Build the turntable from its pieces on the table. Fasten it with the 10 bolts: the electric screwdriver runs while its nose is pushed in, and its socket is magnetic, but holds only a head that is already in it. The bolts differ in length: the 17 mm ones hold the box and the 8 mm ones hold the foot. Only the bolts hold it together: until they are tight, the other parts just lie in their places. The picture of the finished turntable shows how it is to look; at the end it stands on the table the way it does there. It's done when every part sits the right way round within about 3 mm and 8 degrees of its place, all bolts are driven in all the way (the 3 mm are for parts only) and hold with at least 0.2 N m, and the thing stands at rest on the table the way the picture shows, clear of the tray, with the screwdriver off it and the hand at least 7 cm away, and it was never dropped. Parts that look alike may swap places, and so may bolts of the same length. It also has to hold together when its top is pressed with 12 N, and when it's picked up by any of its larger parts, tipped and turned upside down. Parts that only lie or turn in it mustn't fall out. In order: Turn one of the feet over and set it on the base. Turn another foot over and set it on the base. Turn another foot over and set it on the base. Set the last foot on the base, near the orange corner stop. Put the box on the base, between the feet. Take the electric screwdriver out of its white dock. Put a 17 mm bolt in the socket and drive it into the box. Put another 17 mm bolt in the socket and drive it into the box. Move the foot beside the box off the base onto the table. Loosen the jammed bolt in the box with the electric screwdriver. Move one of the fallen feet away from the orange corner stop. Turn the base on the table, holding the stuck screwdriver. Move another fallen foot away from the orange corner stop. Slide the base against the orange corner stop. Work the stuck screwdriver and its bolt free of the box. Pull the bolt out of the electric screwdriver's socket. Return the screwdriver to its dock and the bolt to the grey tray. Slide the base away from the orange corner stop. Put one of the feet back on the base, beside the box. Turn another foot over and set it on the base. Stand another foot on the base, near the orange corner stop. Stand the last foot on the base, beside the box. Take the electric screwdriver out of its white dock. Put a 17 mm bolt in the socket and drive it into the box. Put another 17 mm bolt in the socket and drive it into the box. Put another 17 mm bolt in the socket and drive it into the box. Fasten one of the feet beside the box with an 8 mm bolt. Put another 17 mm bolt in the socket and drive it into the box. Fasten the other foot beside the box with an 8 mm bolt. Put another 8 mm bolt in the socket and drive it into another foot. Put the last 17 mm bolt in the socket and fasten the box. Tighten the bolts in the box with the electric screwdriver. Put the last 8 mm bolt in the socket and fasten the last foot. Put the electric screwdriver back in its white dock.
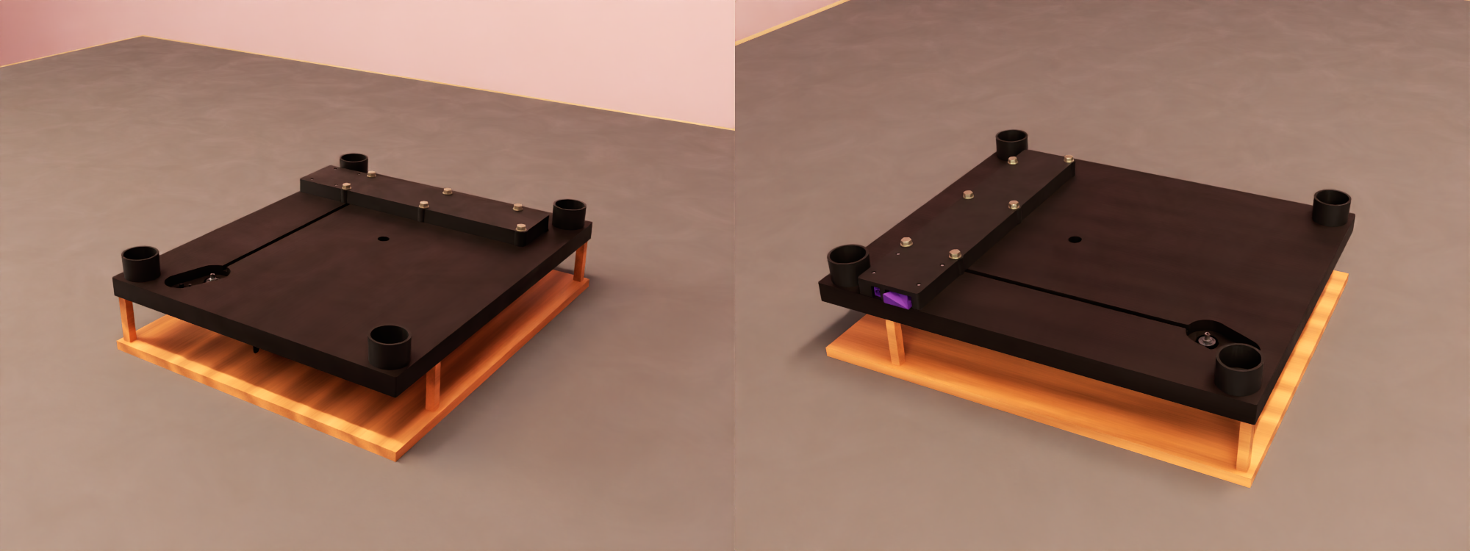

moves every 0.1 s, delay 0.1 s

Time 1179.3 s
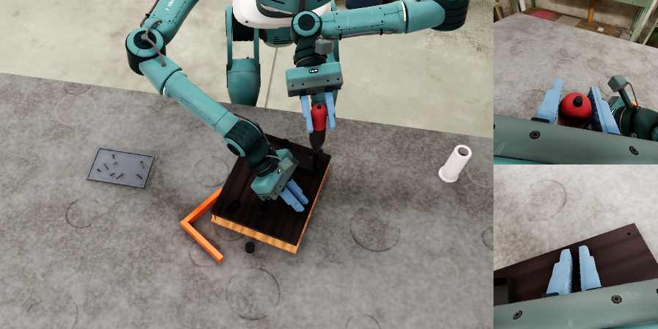C557 R533753385560570462449497414011e445702454 L541704400512539409401511492034e606677462

hold
hold
hold
hold
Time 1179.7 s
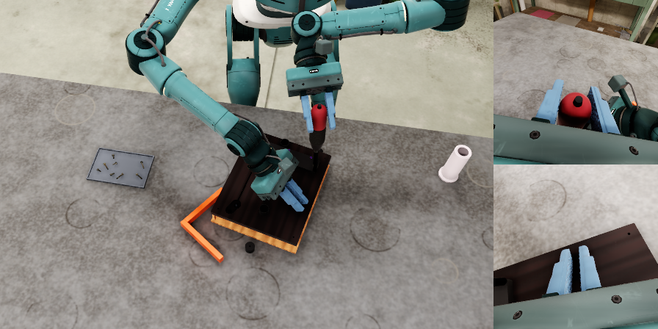C557 R533753385560570462449497414011e445702454 L541704400512540409401511492034e606677462

hold
hold
hold
hold
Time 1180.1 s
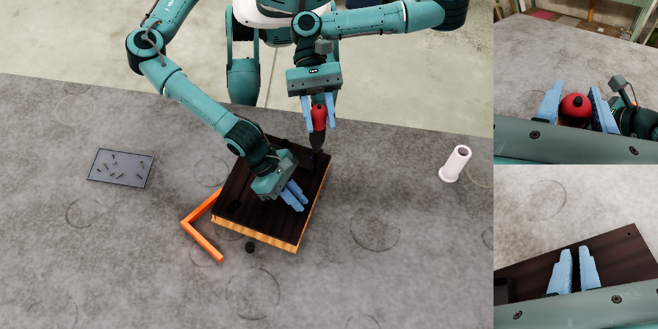C557 R533753385560570462449497414011e445702454 L541704400512539409401512492034e606677462

hold
hold
hold
hold
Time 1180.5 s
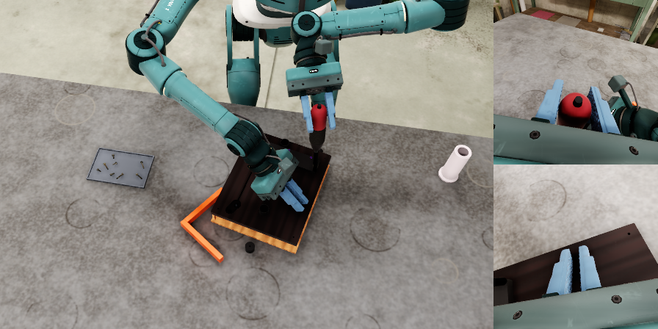C557 R533753385560570462449497414011e445702454 L541704400512539409401512492034e606677462

hold
hold
hold
hold
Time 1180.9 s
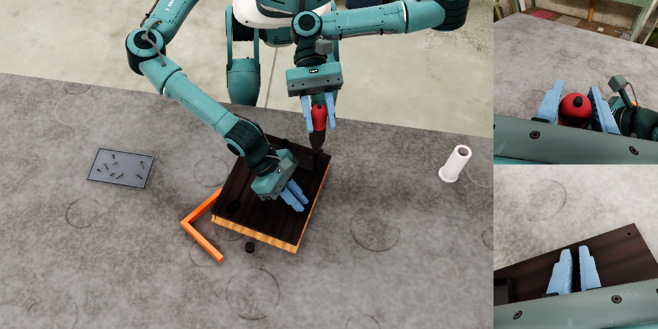C557 R533753385560570462449497414011e445702454 L541704401512540409401511492034e606677462

hold
hold
hold
hold
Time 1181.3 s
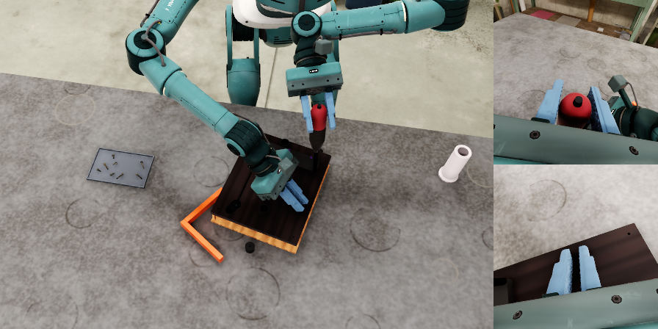C557 R533753385560570462449498414011e445702454 L541704400512540409401512492034e606677462

L500500500
hold
hold
L500499500
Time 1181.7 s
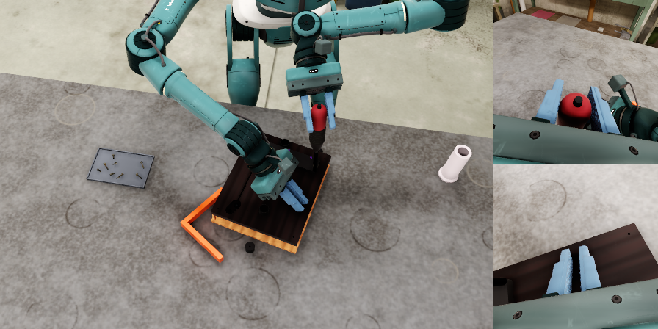C557 R533753385560570462449498414011e445702454 L541704401512539409401512492035e606677462

hold
L500498500
hold
hold
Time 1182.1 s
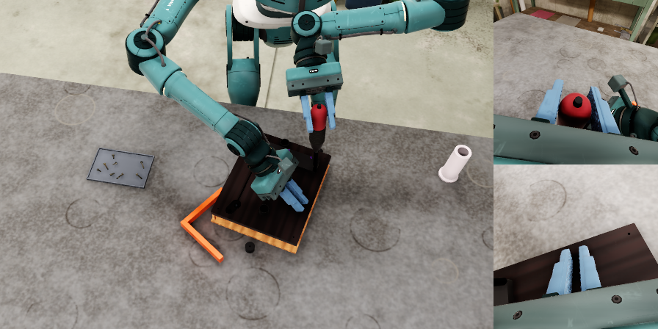C557 R533753385560570462449498414011e445702454 L541704400512540409401512492034e606677462

hold
hold
hold
hold
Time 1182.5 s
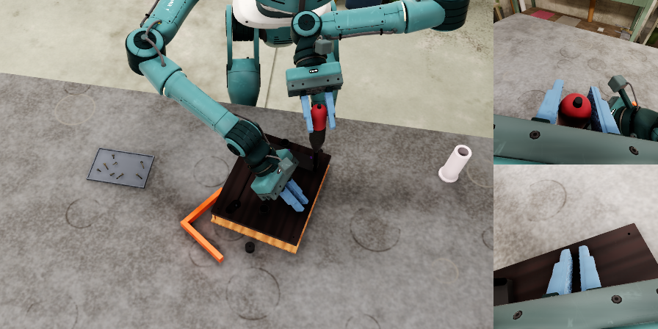C557 R533753385560570462449498414011e445702454 L541704400512539409401512492034e606677462

hold
hold
L500499500
hold
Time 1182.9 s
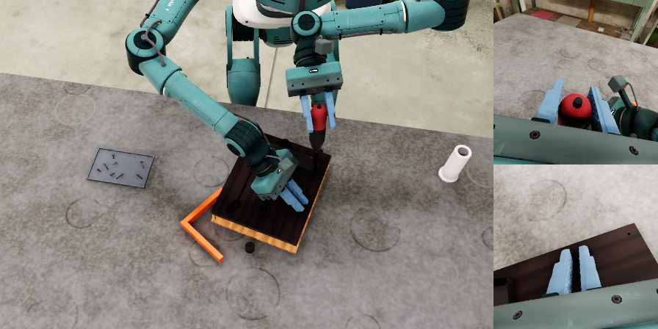C557 R533753385560570462449498414011e445702454 L541703400512539409401512492034e606677462

hold
hold
hold
hold
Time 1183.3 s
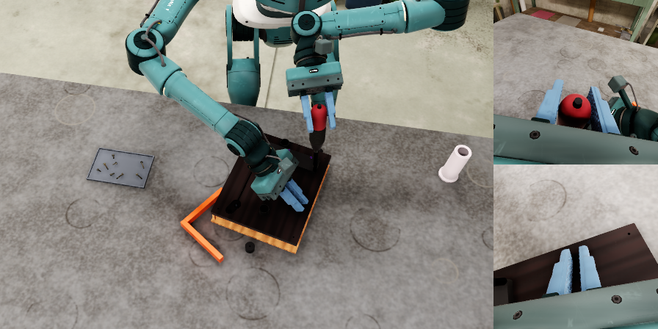C557 R533753385560570462449498414011e445702454 L541703400512540409401512492034e606677462

hold
hold
hold
hold
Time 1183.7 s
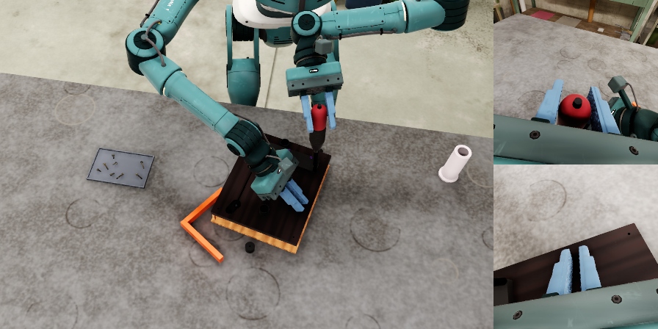C557 R533753385560570462449498414011e445702454 L541703400512540409401512492034e606677462

hold
L500499500
hold
L500498501
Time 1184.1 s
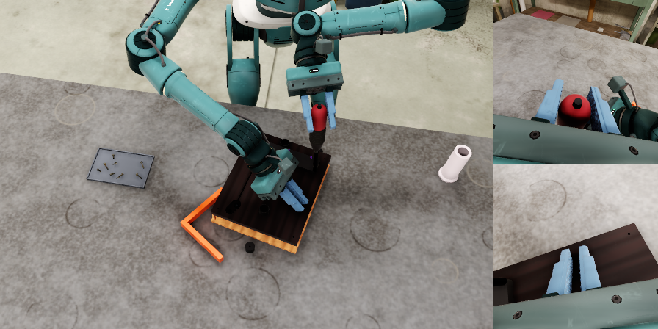C557 R533753385560570462449498414011e445702454 L541703400512539409401512492034e606677462

L500498501
L500497501
L500497500
hold
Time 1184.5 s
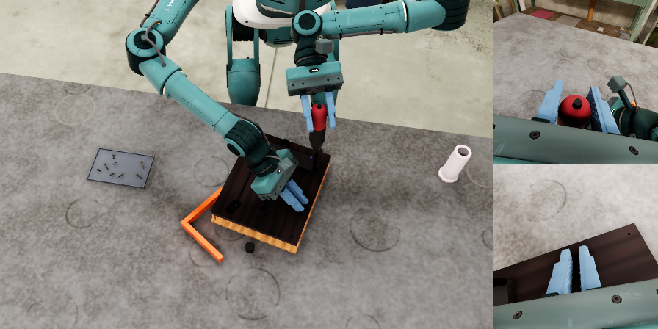C557 R534753385560570462449498414011e445702454 L541703400512540409401512492034e606677462

R499511501
hold
hold
hold
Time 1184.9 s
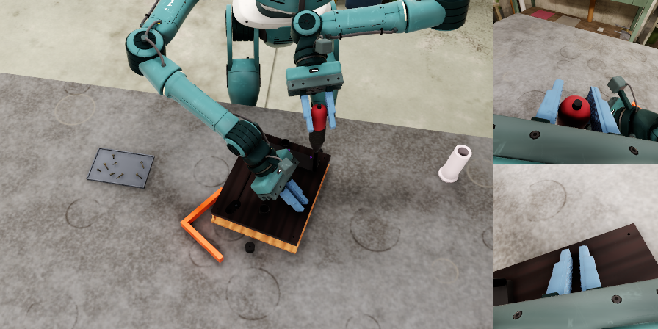C557 R534753385560570462449498414012e445702454 L541703400512539409401512492034e606677462

hold
hold
L500499501
hold
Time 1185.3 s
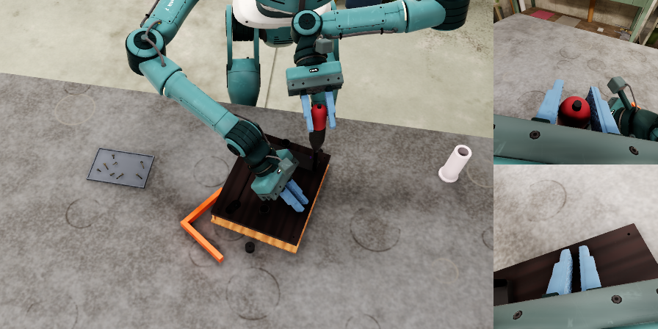C557 R534753385561570462449498414012e445702454 L541703400512539409401512492034e606677462

L500499501
hold
hold
hold
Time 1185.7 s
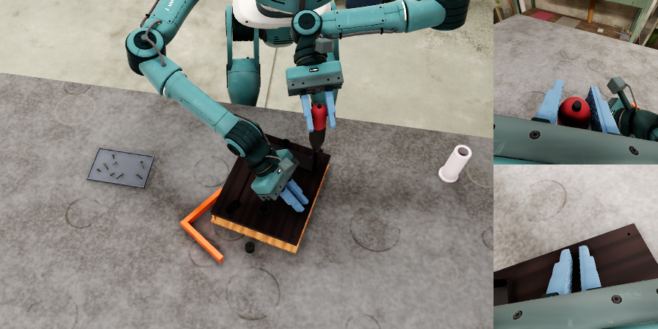C557 R534753385560570462449498414012e445702454 L541703400512539409401512492034e606677462

hold
hold
hold
hold
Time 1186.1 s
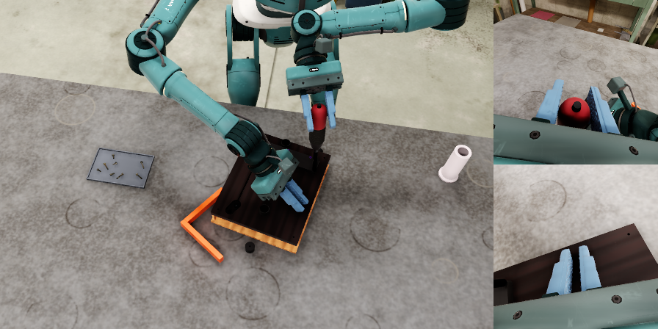C557 R534753385560570462449498414012e445702454 L541703400512539409401511492034e606677462

hold
hold
hold
hold
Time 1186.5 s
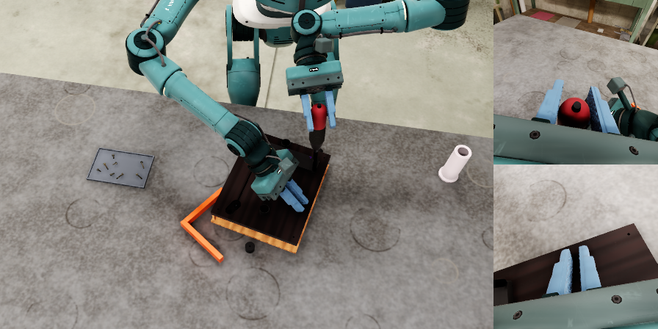C557 R534753385560570462449498414011e445702454 L541702400512539409401512492034e606676462

hold
hold
hold
hold
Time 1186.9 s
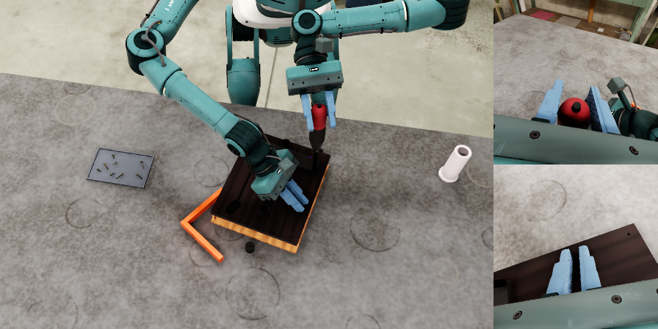C557 R534753385560570462449498414011e445702454 L541702400512539409401512492034e606676462

hold
hold
hold
hold
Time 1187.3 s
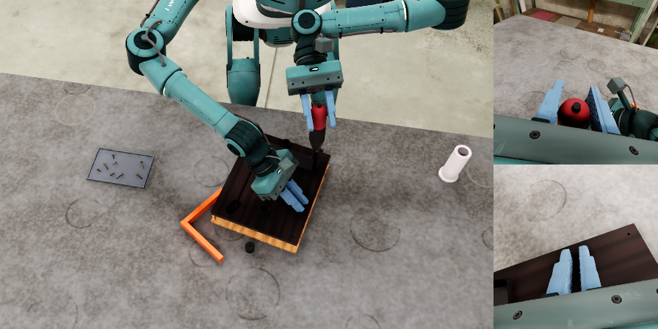C557 R534753385560570462449498414011e445702454 L541702400512539409401512492034e606676462

hold
hold
hold
hold
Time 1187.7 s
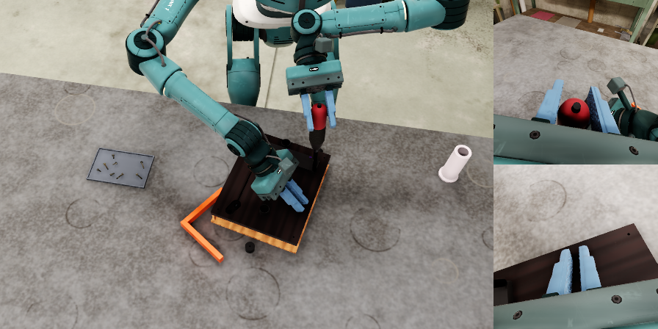C557 R534753385560570462449498414011e445702454 L541702400512539409401512492034e606676462

hold
hold
hold
hold
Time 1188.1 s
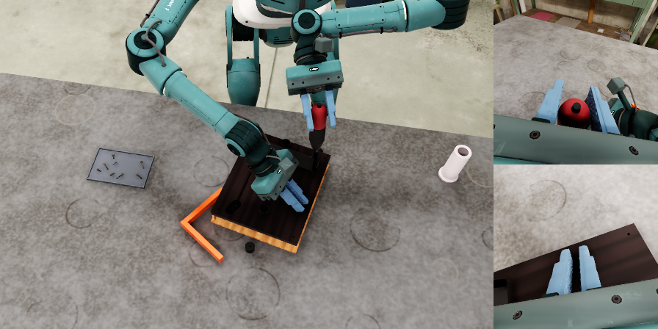C557 R534753385560570462449498414011e446702454 L541702400512539409401512492034e606676462

hold
hold
hold
hold
